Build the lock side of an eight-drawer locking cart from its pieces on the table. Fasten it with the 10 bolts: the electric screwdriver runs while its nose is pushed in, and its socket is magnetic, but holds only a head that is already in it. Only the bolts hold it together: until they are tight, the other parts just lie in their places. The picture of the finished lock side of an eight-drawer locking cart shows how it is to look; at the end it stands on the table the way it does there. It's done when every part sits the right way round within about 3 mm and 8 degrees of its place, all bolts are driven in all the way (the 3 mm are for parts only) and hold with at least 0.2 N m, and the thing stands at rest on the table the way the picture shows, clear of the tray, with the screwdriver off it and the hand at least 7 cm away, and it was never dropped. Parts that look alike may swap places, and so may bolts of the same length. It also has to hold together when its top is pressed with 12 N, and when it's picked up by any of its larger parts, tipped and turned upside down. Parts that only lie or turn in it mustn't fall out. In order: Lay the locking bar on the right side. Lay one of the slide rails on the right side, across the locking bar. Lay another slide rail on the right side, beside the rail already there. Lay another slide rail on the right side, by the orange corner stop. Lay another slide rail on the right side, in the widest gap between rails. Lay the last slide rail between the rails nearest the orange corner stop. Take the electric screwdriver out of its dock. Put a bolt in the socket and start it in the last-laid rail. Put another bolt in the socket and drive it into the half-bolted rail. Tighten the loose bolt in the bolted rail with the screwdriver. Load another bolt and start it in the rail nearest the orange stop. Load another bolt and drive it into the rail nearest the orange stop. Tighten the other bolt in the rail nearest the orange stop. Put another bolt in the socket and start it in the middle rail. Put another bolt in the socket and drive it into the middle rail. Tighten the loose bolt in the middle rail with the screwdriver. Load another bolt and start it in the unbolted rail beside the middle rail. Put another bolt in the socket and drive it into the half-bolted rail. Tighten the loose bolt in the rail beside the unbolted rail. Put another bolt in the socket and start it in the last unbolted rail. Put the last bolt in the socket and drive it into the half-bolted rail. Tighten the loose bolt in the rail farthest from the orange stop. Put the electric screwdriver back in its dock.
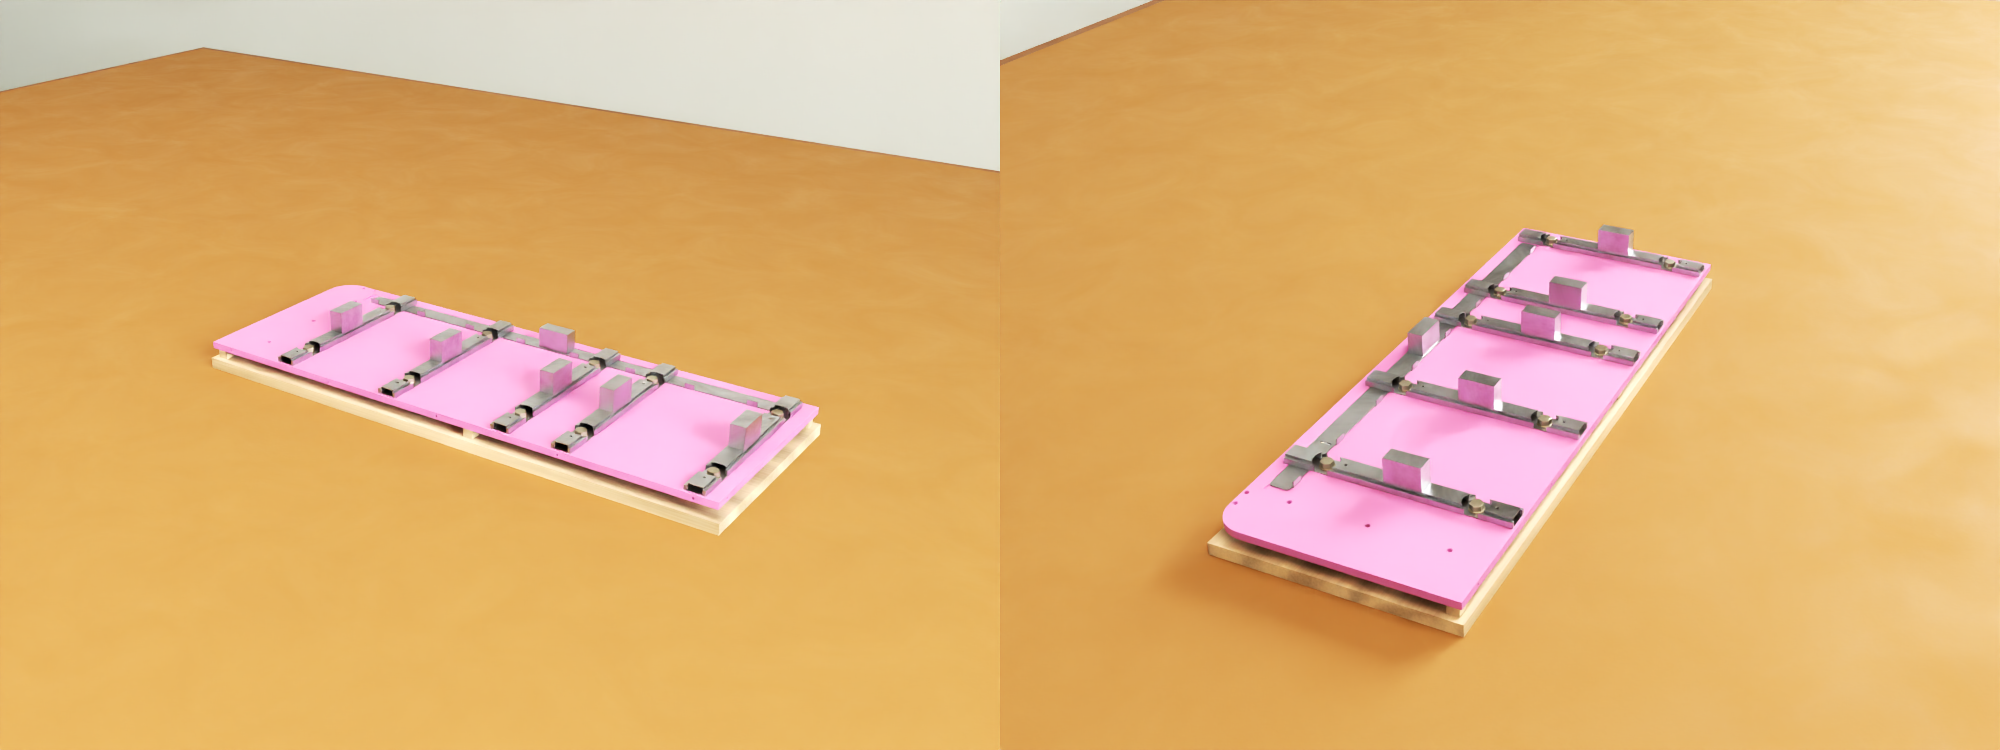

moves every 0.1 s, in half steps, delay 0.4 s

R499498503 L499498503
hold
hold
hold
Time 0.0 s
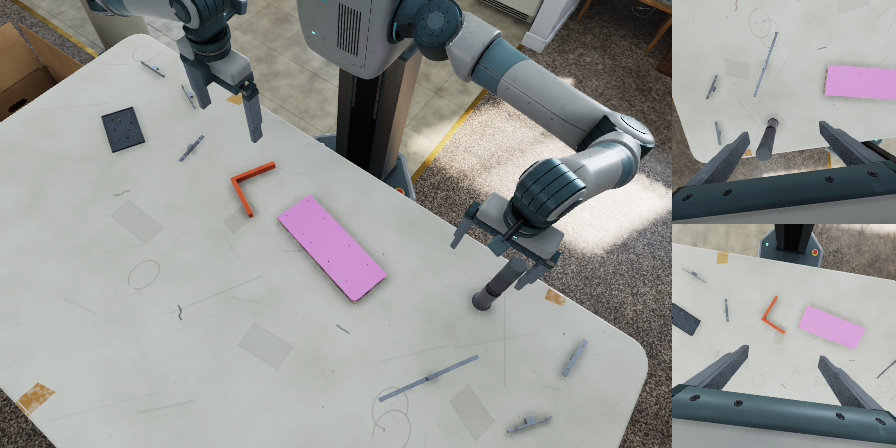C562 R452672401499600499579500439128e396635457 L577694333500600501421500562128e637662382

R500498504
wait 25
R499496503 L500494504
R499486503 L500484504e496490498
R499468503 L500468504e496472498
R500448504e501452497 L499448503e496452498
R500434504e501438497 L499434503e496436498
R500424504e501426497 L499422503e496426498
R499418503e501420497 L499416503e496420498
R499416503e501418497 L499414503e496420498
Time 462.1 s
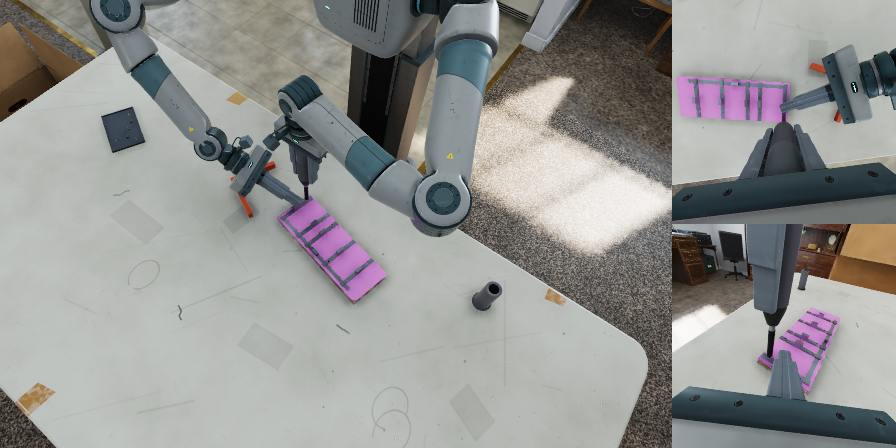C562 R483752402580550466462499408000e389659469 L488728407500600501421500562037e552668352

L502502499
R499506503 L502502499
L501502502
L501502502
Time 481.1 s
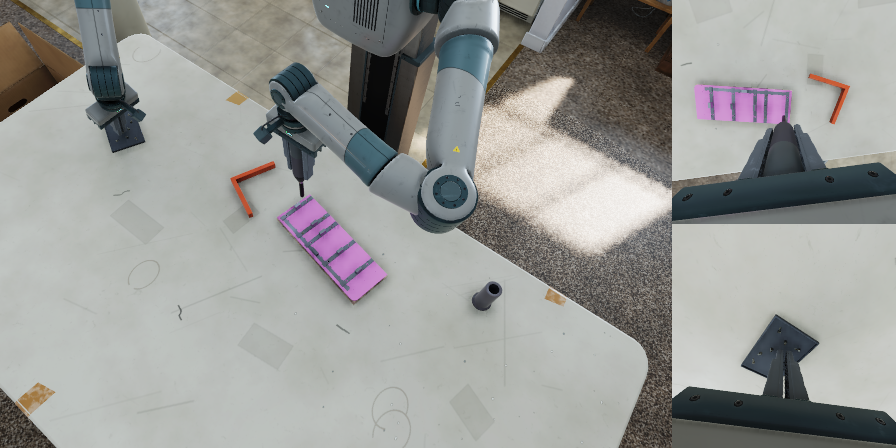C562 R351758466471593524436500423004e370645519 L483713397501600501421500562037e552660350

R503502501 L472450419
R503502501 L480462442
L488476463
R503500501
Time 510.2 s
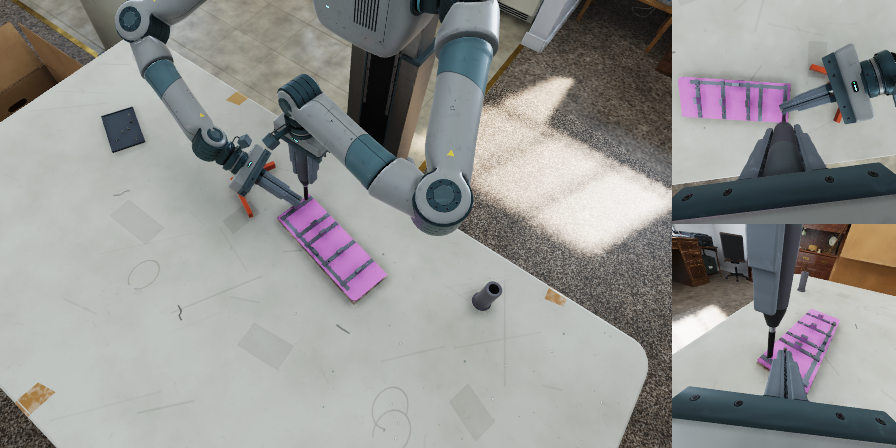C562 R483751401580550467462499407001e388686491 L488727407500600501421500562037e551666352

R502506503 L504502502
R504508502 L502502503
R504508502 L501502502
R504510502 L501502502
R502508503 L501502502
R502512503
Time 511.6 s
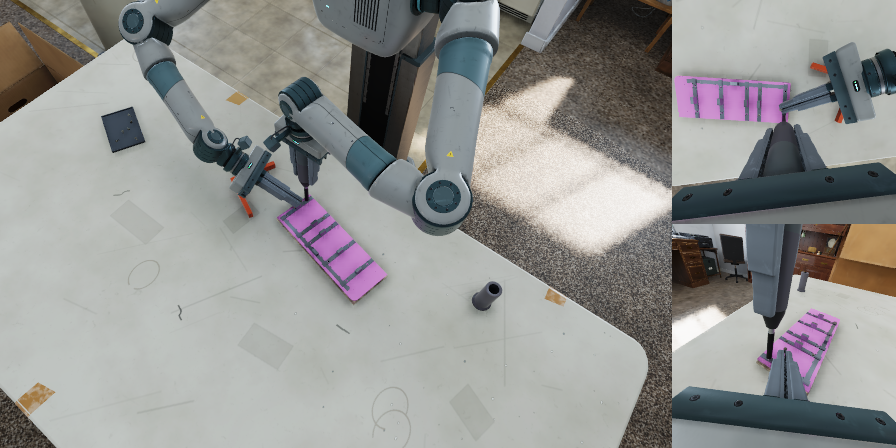C562 R483752402580549466462499408001e388688492 L488730407500600501421500562037e552668352

hold
hold
hold
hold
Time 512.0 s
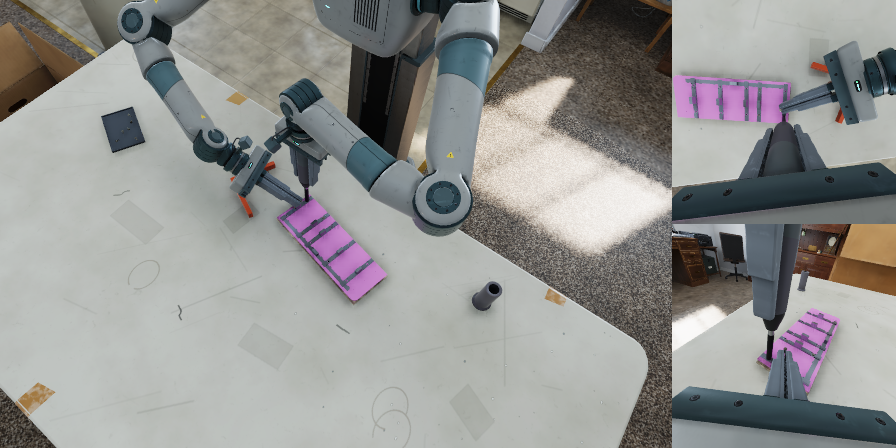C562 R483752402580549466462499408001e388687492 L488731407500600500421500562037e552668352

Re518550527 Le505512501
hold
hold
hold
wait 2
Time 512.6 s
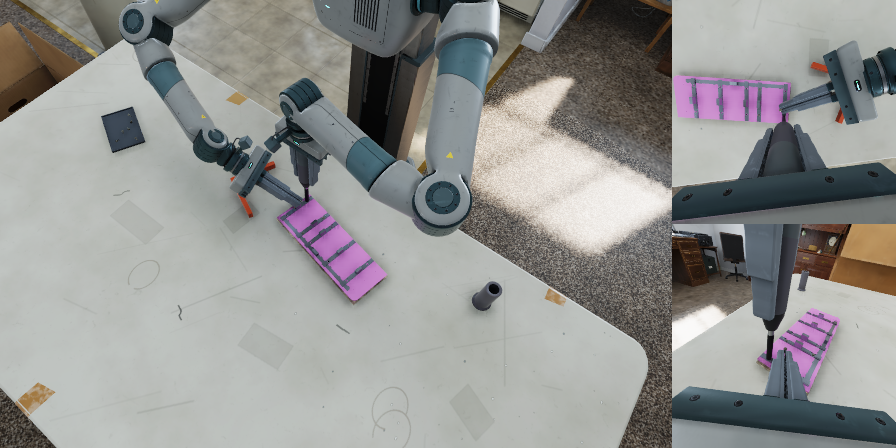C562 R483752402580549467462499407001e390692494 L488731407500600501421500562037e552669352

hold
hold
hold
hold
hold
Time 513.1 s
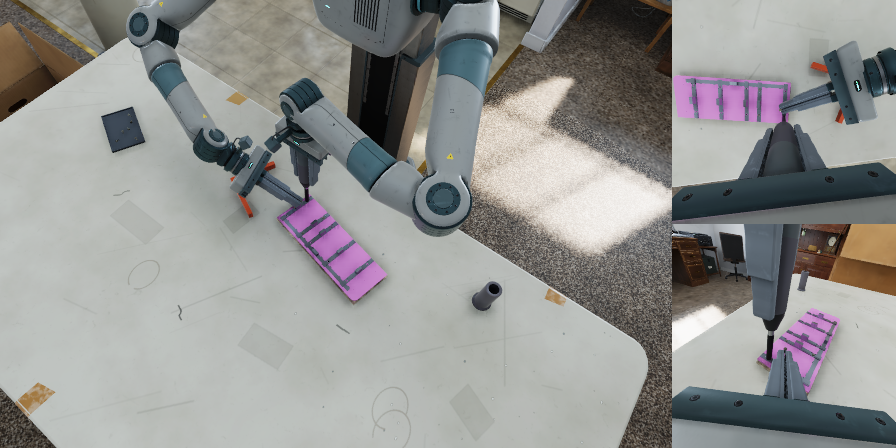C562 R483752402580549466462499408001e390693495 L488731407500600500421500562037e552670352

hold
hold
hold
hold
L501500502
L501502502
L501504502
hold
hold
hold
hold
hold
L501502502
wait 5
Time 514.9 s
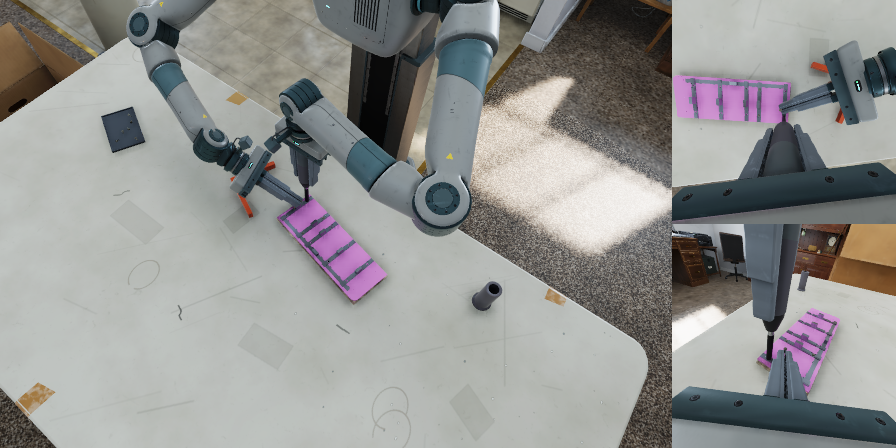C562 R483752402580549466462499408001e391693495 L488731407500600500421500562037e552670353

hold
hold
hold
hold
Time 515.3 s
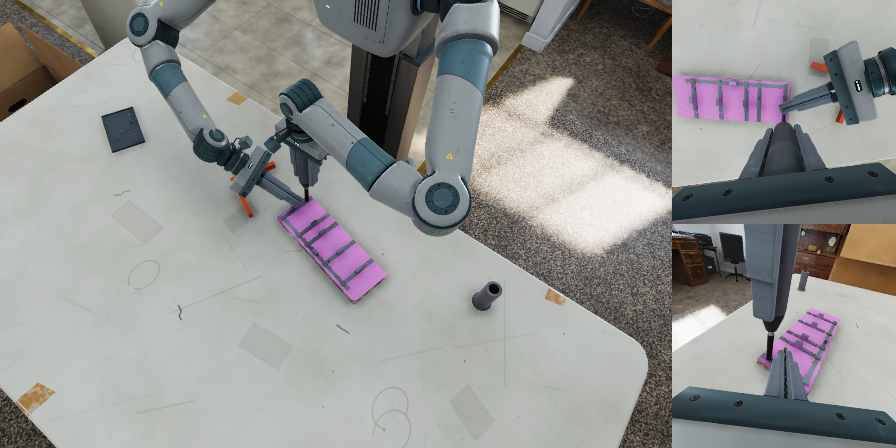C562 R483752402580549466462499408001e391693495 L488731407500600500421500562037e552670353

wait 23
L503504501
hold
hold
hold
L501502502
hold
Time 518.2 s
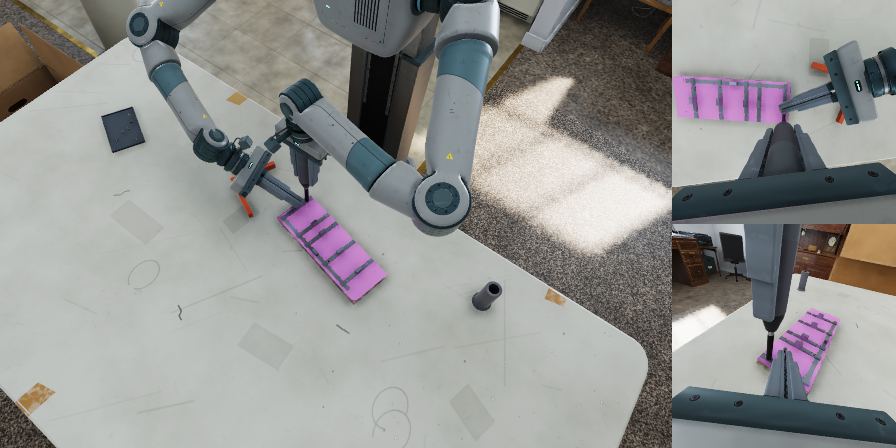C562 R483752402580549466462499408001e390693495 L488731407500600500421500562037e552670353

hold
hold
hold
hold
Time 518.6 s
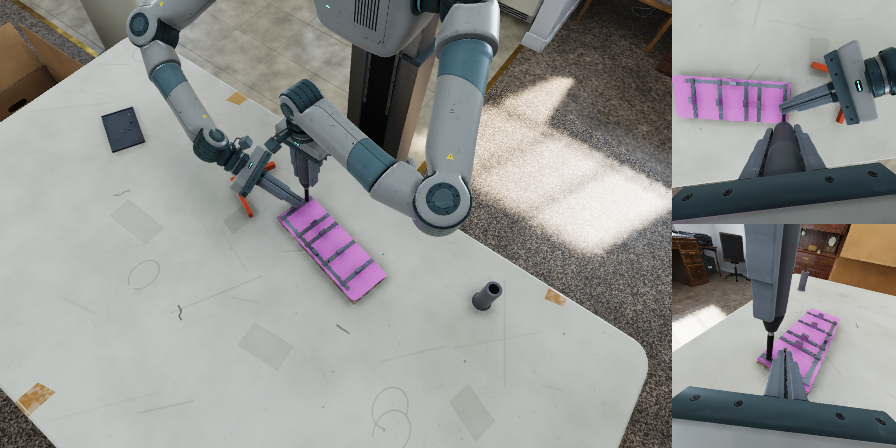C562 R483752402580549466462499408001e390693495 L488731407500600500421500562037e552670353

hold
hold
hold
hold
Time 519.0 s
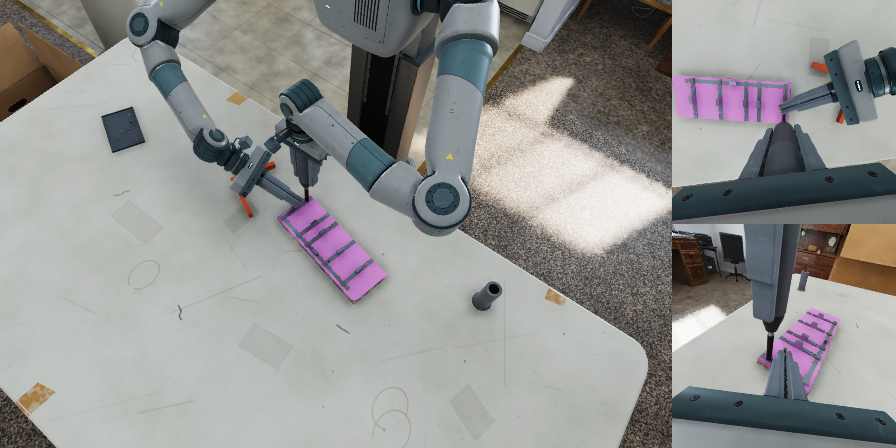C562 R483752402580549466462499408001e390693495 L488731407500600500421500562037e552670353

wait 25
L501504502
hold
hold
hold
hold
hold
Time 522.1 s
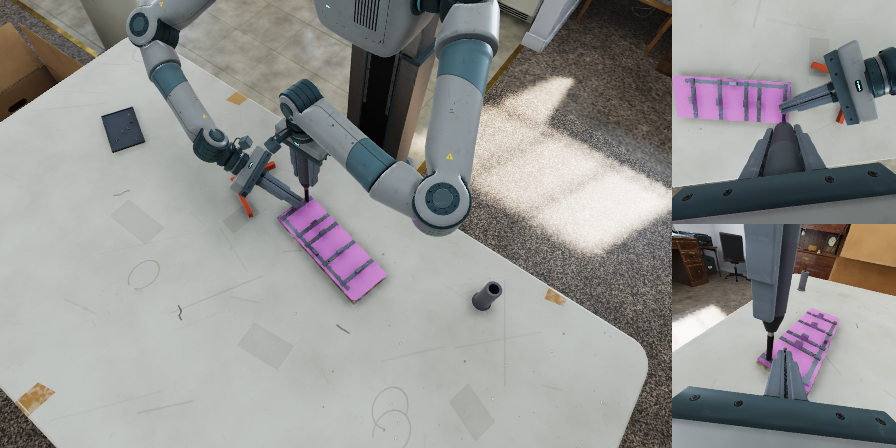C562 R483752402580549466462499408001e390693495 L488731407500600500421500562037e552670353

hold
hold
hold
hold
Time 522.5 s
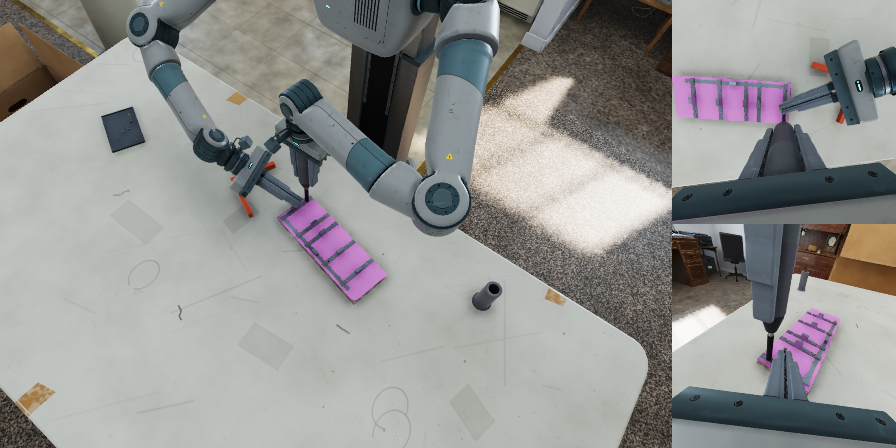C562 R483752402580549466462499408001e390693495 L488731408500600500421500562037e552670353

hold
hold
hold
hold
